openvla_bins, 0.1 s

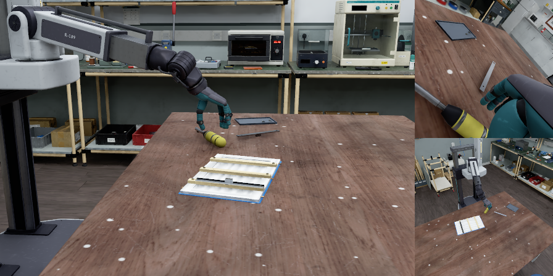R 18 -42 1487, 0 97 26, 91 -11 40, 56, tips 15 12 122, 21 83 123, 4 83 122, -12 84 120, -28 84 106. Base. Camera 1165, 0 -97 -26

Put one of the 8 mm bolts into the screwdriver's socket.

129 134 130 128 129 127 154 128 128 128 128 128 128 128 128 128 128 128 128 128 128 128 128 128 128
